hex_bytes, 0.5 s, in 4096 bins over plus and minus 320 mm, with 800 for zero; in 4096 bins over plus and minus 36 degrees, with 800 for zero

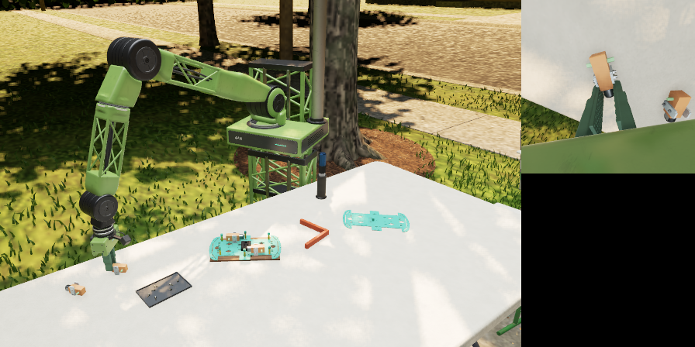R -518 865 1180, 0 100 0, -9 0 -100, 17. Base. Camera 1641, -1 41 91, 100 2 0

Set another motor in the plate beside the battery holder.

81B80879B80080081DED1800800800
